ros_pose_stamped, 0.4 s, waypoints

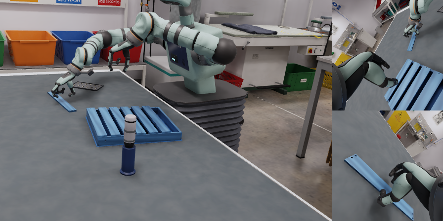R 675 -33 28, 0 0 -100, 99 13 0, 28, tips 13 11 91, 13 68 91, 5 36 62. L 537 250 227, 0 0 -100, -91 42 0, 23, tips 13 -15 105, 13 -64 106, 5 -37 62. Base. Camera 1020 1501 567, -46 -82 -35, -88 46 9
right_pose: {position: {x: 0.6753, y: -0.0329, z: 0.0284}, orientation: {x: 0.659, y: 0.752, z: 0.002, w: 0.001}}
right_gripper: {position: 0.0285}
right_thumb: {thumb_x: 0.0129, thumb_y: 0.0110, thumb_z: 0.0906}
right_index: {index_x: 0.0134, index_y: 0.0679, index_z: 0.0912}
right_middle: {middle_x: 0.0051, middle_y: 0.0363, middle_z: 0.0621}
left_pose: {position: {x: 0.5372, y: 0.2501, z: 0.2272}, orientation: {x: -0.538, y: 0.843, z: -0.002, w: 0.001}}
left_gripper: {position: 0.0234}
left_thumb: {thumb_x: 0.0128, thumb_y: -0.0146, thumb_z: 0.1048}
left_index: {index_x: 0.0127, index_y: -0.0641, index_z: 0.1056}
left_middle: {middle_x: 0.0055, middle_y: -0.0370, middle_z: 0.0619}
base: {forward: 0.0000, left: 0.0000, turn_left: 0.000}

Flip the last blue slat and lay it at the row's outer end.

right_pose: {position: {x: 0.6746, y: -0.0333, z: -0.0025}, orientation: {x: 0.659, y: 0.752, z: 0.002, w: 0.002}}
right_index: {index_x: 0.0131, index_y: 0.0681, index_z: 0.0916}
right_middle: {middle_x: 0.0051, middle_y: 0.0361, middle_z: 0.0621}
left_pose: {position: {x: 0.5373, y: 0.2500, z: 0.2272}, orientation: {x: -0.538, y: 0.843, z: -0.001, w: 0.002}}
left_gripper: {position: 0.0230}
left_thumb: {thumb_x: 0.0126, thumb_y: -0.0143, thumb_z: 0.1048}
left_index: {index_x: 0.0127, index_y: -0.0640, index_z: 0.1056}
left_middle: {middle_x: 0.0055, middle_y: -0.0370, middle_z: 0.0620}
base: {forward: 0.0000, left: -0.0002, turn_left: 0.000}
